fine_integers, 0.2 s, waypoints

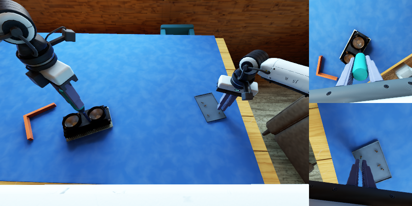R 502 -304 37, 1 0 -100, 31 95 0, 9. L 421 262 200, 0 0 -100, -52 -85 0, 33. Base. Head 0 56. Camera 141 0 605, 56 0 -83, 0 -100 0
50169,-30432,3698,4967,30961,2,943,42075,26232,20028,30240,-8459,-23,3339,0,0,0,-20,9769

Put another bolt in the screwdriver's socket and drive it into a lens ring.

50147,-30425,3724,4967,30958,4,972,42014,26062,20161,30235,-8457,-57,43,-4,10,1,-22,9761
